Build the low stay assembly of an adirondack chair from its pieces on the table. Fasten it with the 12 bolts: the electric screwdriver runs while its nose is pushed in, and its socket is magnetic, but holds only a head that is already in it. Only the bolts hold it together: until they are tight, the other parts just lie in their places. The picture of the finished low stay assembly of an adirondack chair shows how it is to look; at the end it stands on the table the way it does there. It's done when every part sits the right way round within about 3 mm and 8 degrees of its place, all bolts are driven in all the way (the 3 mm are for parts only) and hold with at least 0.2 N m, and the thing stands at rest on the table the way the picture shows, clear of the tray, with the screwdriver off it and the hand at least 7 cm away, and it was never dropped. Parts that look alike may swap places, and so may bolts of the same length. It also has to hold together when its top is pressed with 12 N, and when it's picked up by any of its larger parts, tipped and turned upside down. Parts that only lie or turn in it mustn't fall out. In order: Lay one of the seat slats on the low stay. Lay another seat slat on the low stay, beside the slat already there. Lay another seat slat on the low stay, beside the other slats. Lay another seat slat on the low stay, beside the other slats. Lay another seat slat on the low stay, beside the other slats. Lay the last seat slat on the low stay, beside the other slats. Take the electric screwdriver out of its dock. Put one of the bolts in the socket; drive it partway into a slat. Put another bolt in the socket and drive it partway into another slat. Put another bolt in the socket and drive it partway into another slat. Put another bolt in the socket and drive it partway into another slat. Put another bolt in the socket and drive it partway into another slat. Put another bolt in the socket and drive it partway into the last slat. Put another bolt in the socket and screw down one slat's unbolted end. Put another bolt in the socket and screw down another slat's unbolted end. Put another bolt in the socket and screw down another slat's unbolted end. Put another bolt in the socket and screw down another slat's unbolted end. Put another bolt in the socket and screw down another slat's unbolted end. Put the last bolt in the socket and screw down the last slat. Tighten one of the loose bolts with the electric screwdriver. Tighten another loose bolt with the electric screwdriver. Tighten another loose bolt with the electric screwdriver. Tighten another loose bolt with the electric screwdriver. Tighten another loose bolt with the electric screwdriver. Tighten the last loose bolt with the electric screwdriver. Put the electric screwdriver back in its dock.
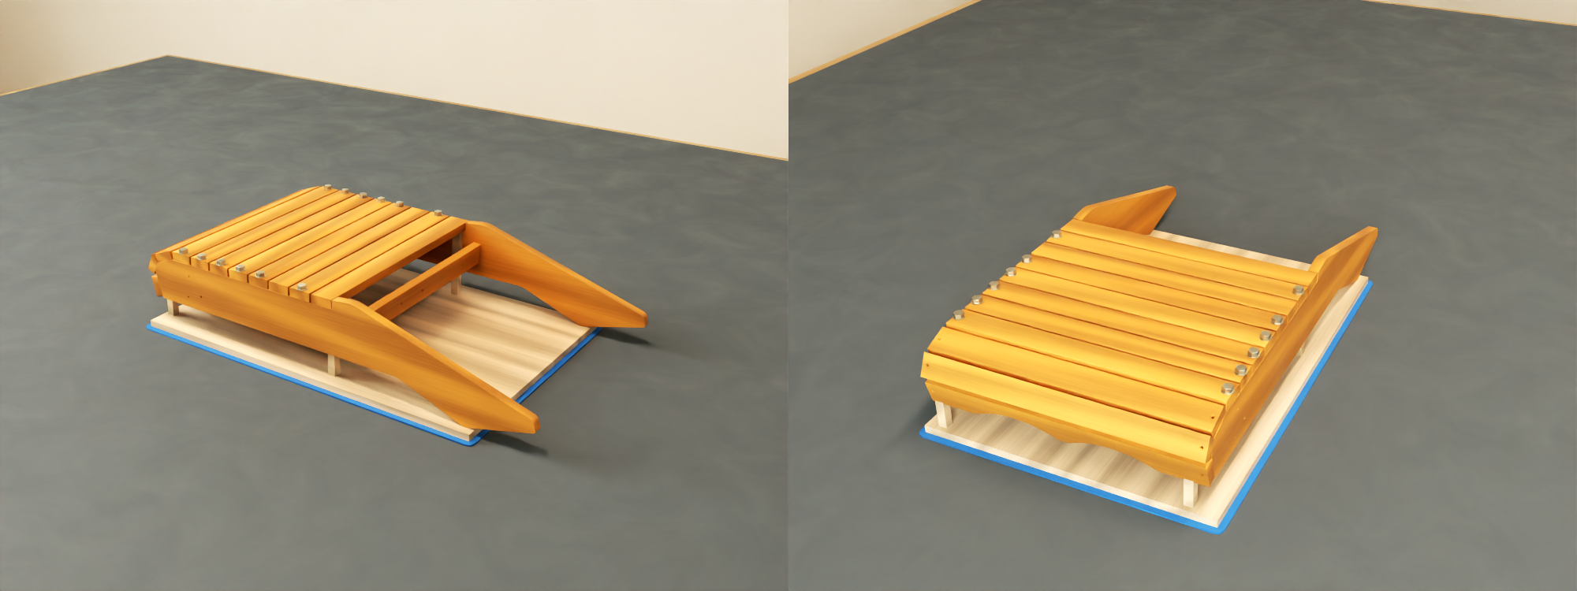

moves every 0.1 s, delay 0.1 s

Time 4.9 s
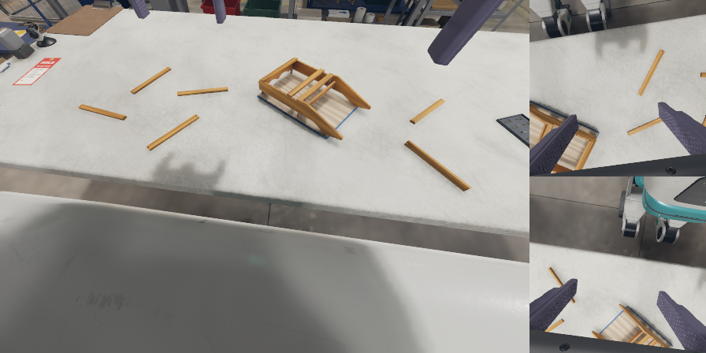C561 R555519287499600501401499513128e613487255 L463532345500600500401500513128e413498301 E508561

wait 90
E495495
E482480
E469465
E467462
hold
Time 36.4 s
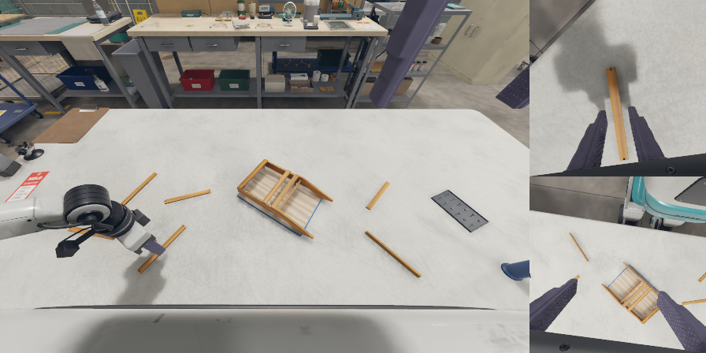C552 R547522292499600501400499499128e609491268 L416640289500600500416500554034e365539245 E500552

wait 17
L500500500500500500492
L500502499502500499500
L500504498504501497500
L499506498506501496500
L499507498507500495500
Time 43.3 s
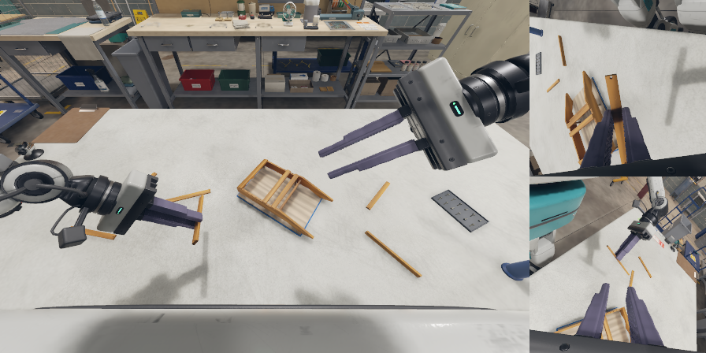C552 R525556298418557500467452581028e634526248 L459603294567573508438562453016e363538235 E500552

R488520504484509519500 L537471507478484482500e504505519
R488520505483508518500e500512502 L536471508477484482500
R489520506482506518500 L536470508476486483500
R489520505482505519500 L536471508475487483500
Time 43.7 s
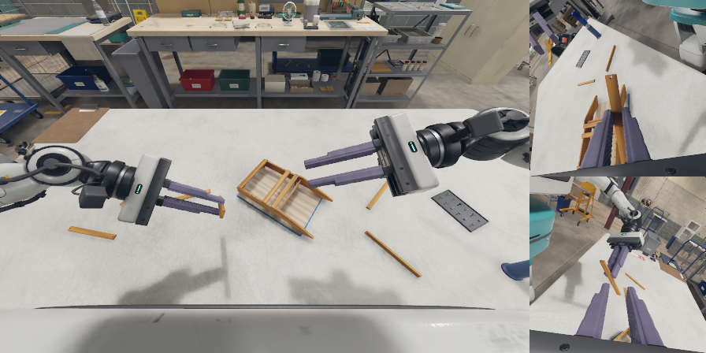C552 R520565300405532500490470595028e635533247 L476590297584555504470552420016e365541244 E500552

R486520505482504519500 L536471508474488483500
R483518505482503518500 L536471506474490483500
R479513504487502513500 L531475506477493486500
R477506502494501507500 L524479505481495489500
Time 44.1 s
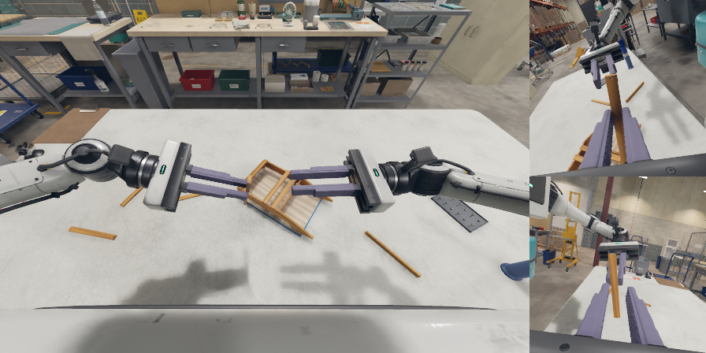C552 R512574302400503500500497600028e630545256 L493576301595531500495516401016e370546256 E500552

R480502500498500502500 L517484504486496491500
R486501500499500500500e495501510 L512489503491497494500
R492500500 L508494501495499496500
R496499500 L504497501497500498500
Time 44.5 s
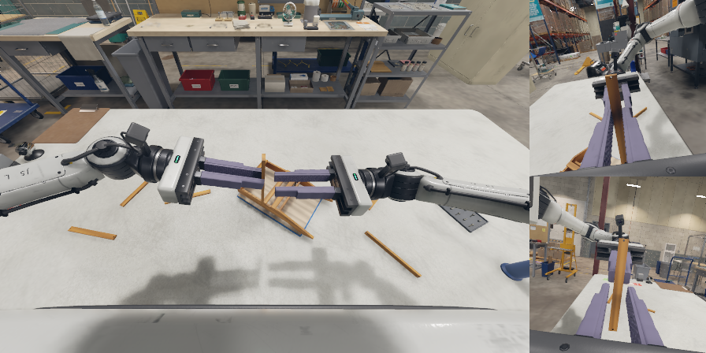C552 R505575303400501500500500600028e627547261 L499571302598522500500501400016e372549260 E500552

R498500499 L502498500
hold
R500500500
hold
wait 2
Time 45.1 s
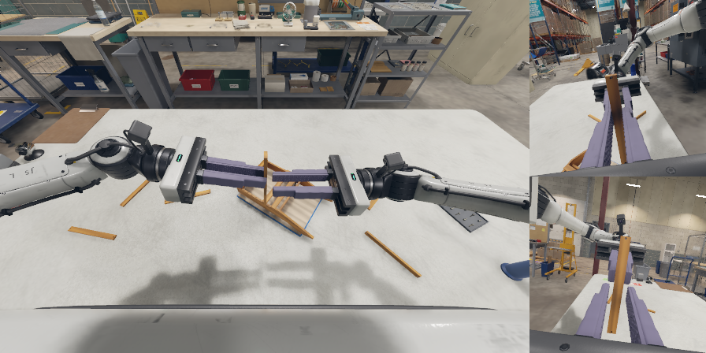C552 R505575303400501500500499600028e627547261 L500570302598521500500499400016e373549260 E500552

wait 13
R498500500
R495499500
R494499500
R494499500
R495499500
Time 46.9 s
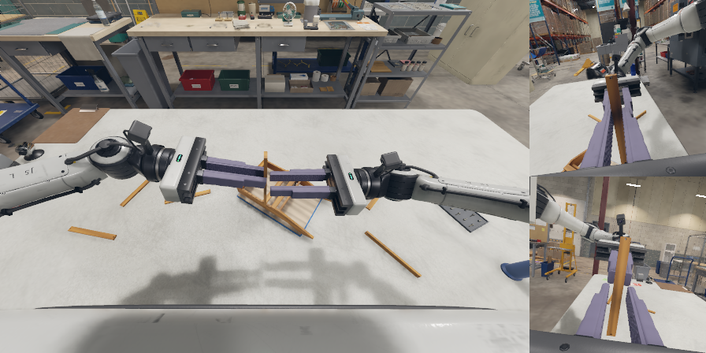C552 R503575303400501500500499600028e626548262 L500570302598521500500499400016e373549260 E500552

R496500500
R496500500
R497500500
R497500500
